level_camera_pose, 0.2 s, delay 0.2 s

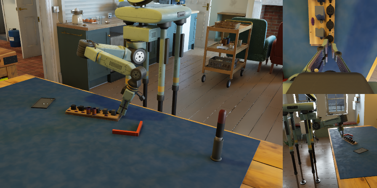R -91 671 1417, -35 93 8, 24 1 97, 9. Base. Camera 707, 1 37 93, 100 -2 0
R477668604465593508524501597009 B500500500

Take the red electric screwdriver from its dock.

R477666604465593508524501597009
